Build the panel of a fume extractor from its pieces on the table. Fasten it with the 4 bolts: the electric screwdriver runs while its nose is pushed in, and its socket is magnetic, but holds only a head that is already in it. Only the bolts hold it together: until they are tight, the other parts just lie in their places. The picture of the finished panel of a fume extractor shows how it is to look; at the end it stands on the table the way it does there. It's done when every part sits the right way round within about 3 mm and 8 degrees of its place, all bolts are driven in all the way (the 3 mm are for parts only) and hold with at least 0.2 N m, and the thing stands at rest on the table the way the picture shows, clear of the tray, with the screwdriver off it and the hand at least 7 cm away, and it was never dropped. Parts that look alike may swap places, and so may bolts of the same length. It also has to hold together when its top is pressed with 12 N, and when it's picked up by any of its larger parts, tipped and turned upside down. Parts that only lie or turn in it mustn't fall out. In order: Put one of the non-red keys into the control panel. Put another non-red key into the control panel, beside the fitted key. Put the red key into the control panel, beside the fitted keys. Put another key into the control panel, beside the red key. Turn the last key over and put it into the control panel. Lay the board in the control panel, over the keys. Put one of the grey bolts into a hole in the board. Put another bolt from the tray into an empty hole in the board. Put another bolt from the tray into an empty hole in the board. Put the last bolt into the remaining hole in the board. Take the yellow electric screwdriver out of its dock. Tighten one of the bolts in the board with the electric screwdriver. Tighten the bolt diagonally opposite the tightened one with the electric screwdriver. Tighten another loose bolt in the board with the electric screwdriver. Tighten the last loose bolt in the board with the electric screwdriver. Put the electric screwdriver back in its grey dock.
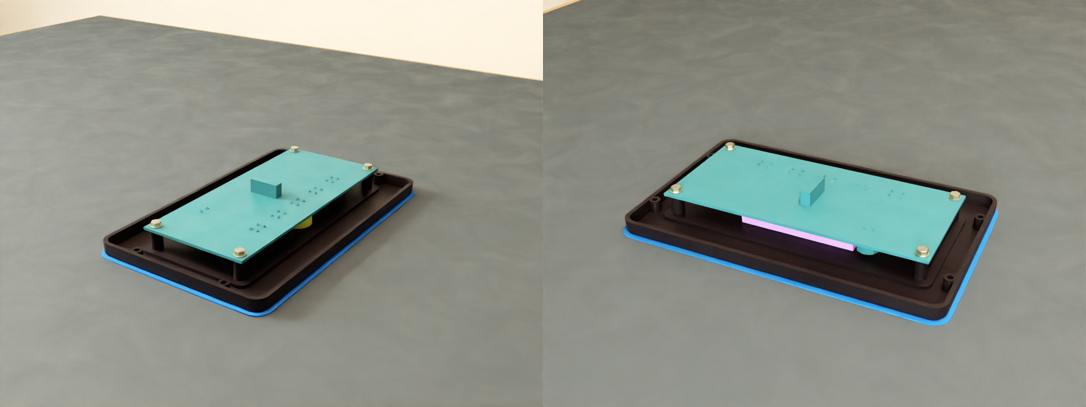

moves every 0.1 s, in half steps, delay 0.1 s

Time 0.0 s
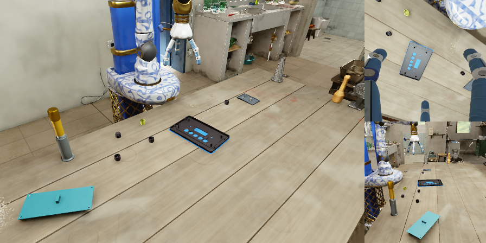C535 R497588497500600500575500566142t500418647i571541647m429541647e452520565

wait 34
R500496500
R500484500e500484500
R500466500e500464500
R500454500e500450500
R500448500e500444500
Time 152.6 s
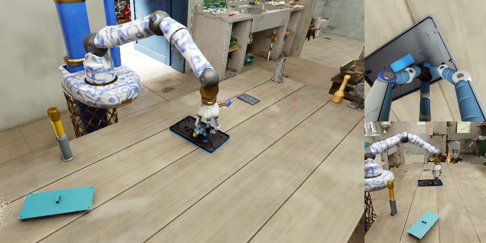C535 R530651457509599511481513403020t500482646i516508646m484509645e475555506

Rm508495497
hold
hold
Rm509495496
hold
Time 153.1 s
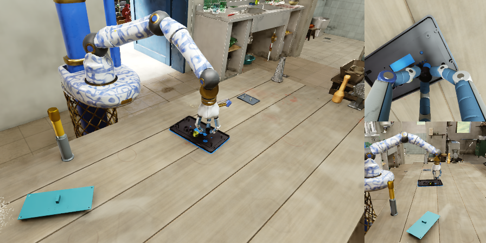C535 R530651457509599511481513403020t500482646i515509645m484508646e475555506

hold
Ri492494496
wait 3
Ri491495496
hold
hold
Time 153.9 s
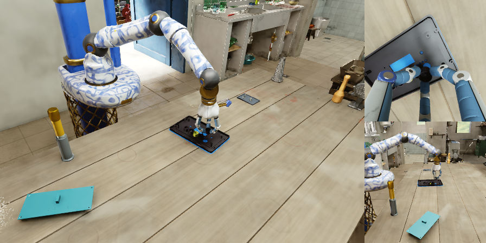C535 R530651457509599511481513403020t500482646i516508645m484508646e475555506

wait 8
R500500500i492494496
R499508498
R495518497
R492526498
R494530500
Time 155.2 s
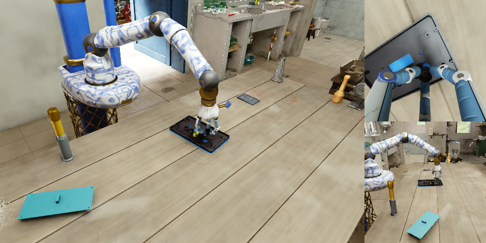C535 R529653457509599511481513403020t500482646i516508646m484508646e475556505

R494530500
R494524499
R496516499
R500510498i491495496
R500506498
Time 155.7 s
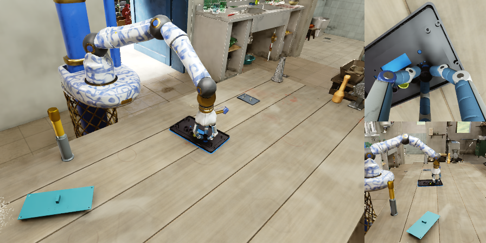C535 R528660457509599511481513403020t500482646i516508646m484508646e476559504

R500508500m509495495
R500506500
R498504500
R499502498
R499500498
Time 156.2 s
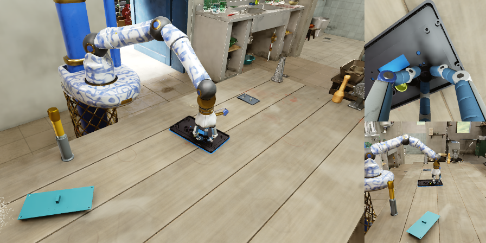C535 R528662457509599511481513403020t500482646i516508646m484508645e476560504

R499500498
hold
R500500500495500503500
R500500502492500506500
R501500504492500508500m508496496
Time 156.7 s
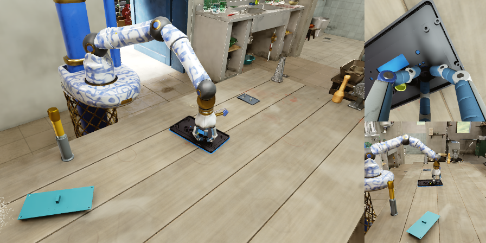C535 R528662456508599510481511403020t500482646i516508646m484508645e477560504

R501502502492500508500
R501502502490500508500
R501502502490500508500
R501504502
R502504500497500503500m508495496
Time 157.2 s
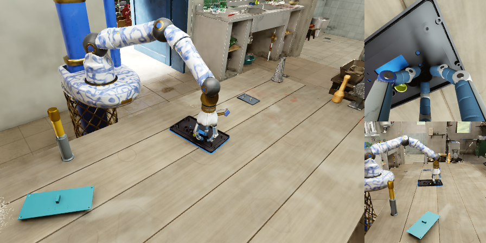C535 R528663457501600502480502402020t500482646i516508646m484509645e479562509

R502502500
hold
hold
hold
hold
R500500500
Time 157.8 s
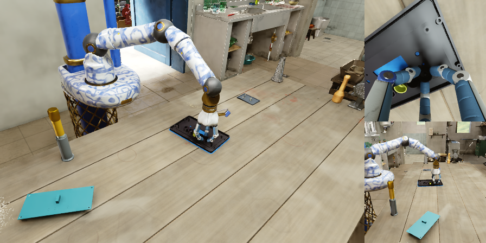C535 R528663457500600500480500402020t500482646i516508646m484508645e479563510

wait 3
Rt500506498i492495496m507496497
Rt500503499i496498499m503498499
Rt500500499i501500500m500501500
Rt500499500i501501500m499501500
Rt500498500i502501500m499501500
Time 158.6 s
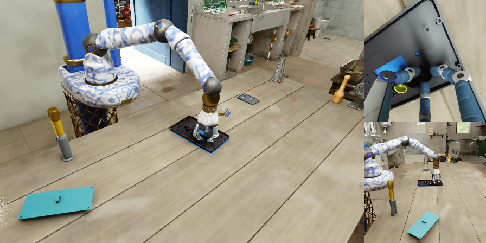C535 R528663457500600500480500402022t500481646i517509646m483509646e479563510

Rt500498500i502501500m498501500
Rt500496500i503502500m497502500
Rt500495500i504503500m496503500
hold
hold
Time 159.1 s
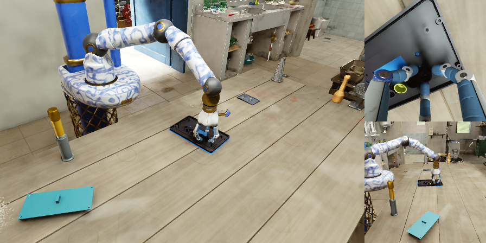C535 R528663457500600500480500402032t500476646i520512646m479512646e479563510

Rm499501501
R500494500t500499501i501501501
R500486500
R500474500i501500500
R498464501
R498464501
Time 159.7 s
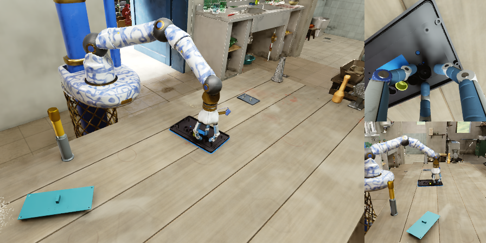C535 R528660457500600500480500402036t500474647i522513647m478513647e479562510

R498474500
R499484498
hold
hold
hold
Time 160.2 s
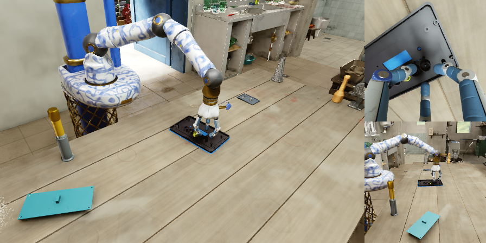C535 R528654457500600500480500402036t500474647i523513646m478513647e477558511

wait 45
R498500500t500504500i498499501m503498500
R491498494t500505500i496498501m504498500
R479498484500498500500t500502500i498499500m502499500
R460494469500496500500t500504499i495497498m506497498e492486492
R440492458500496500500t500501500i498499500m501499500
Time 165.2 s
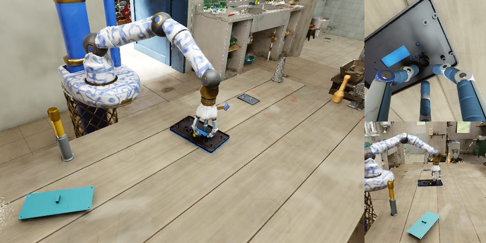C535 R526654456500600500481500402029t500478647i520511647m480511647e477557510

R426492448500494500500i499500500
R417494444500492500500
R413492443500492500500
R413490443500494502500
R416492442500494502500e480482464
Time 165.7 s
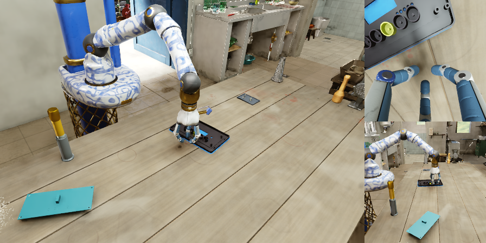C535 R504652440501600500487500401026t500479647i518511647m482510647e472549503

R420494443500492502500
R422494443500492500500
R420494443500494500500
R416492442500494502500
R415492443500492502500e471494458
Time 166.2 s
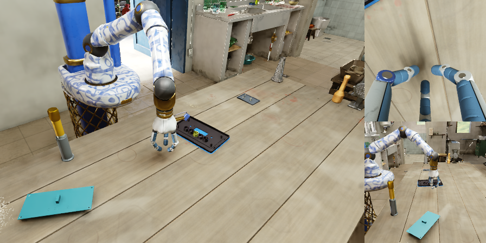C535 R482651425500600500494500400026t500479647i518511647m482510647e465544492

R413492445500492500500
R410494446500492500500
R416494450500494500500
R418494450500494500500
R418492448500492502500e467506459
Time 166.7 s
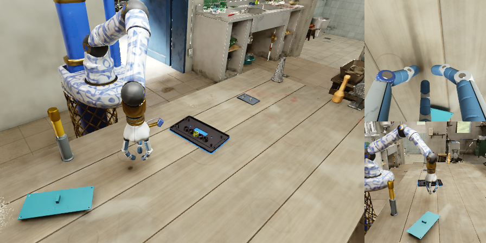C535 R459649411501600501500501400026t500479647i518511647m482510647e455542480

R417490444500492502500
R417490444500494500500
R413492443500494500500
R411492443500492500500
R417490446498492500500e457518458
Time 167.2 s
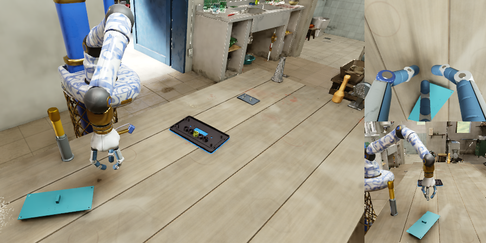C535 R436647396500600501508501400026t500479647i518511647m482510647e444544467

R417490444498494500500
R420494441500494502500
R417494436500492502500
R417496436498492500500
R423496445498494500500
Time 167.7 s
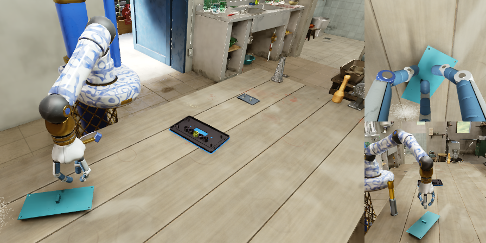C535 R414645379500600501514501401026t500479647i518511647m482510647e430552455

R434496459498496500500
R455498472498496500500
R473500483
R488500491
hold
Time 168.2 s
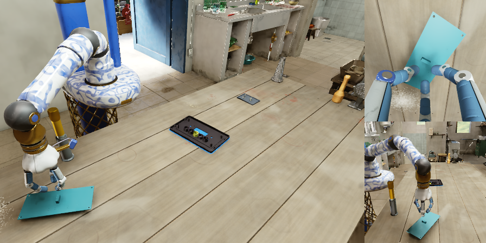C535 R401644371500600501518501402026t500479647i518511647m482510647e417559447

hold
hold
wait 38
R500502500t500501500i499499500m501500500
R501510504
R500520506500498500500
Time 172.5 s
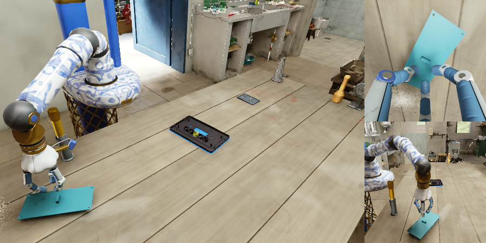C535 R401645370500600500518500402026t500479647i518510647m482510647e417560447

R500534508
R500548508498498500500
R500546506
R500538506e509516496
R501528502
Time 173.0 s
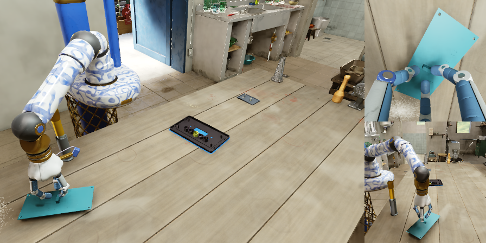C535 R401655372501600500519499402024t500480647i517510647m483510647e418562447

R504520501
R502514500
R500508500
hold
hold
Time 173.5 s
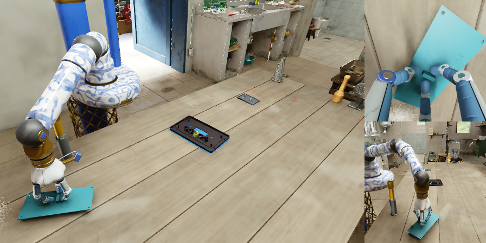C535 R401659373500600499519499402024t500480647i517510647m483510647e419565446

Rt500503500i498499500m502499500
Rt500506500i496498500m505497500
Ri496498500
Rt500506500i496498500m505497500
Rt500506500i496497500m505497500
Rt500506500i496497500m505497500
